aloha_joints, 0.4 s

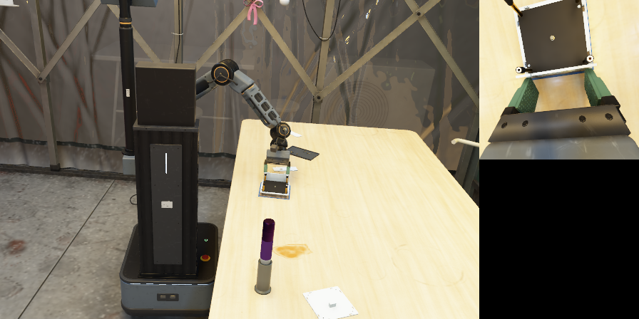R joints 111 44 92 -50 47 114, -228 -452 791, -56 8 -82, 16 99 -1, 79. Torso joints 405. Base. Camera -1890 -189 1613, 91 -6 -41, -4 -100 5
[1.942, 0.777, 1.614, -0.877, 0.817, 1.998, 0.84, 0.405, 0.000, 0.000, 0.000]

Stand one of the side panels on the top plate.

[1.947, 0.779, 1.611, -0.877, 0.815, 1.994, 0.84, 0.405, 0.000, 0.000, 0.000]
